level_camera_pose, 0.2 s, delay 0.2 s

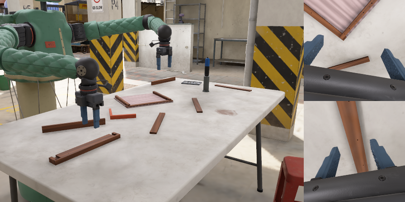R -236 368 1014, 0 100 0, 78 0 -63, 58. L 77 260 1736, 0 100 0, 58 -1 81, 110. Base. Camera 470, 0 27 96, 100 0 0
R441592504500600500578500437058 L519565684500600500558499581110 B500500500

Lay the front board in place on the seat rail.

R444606508
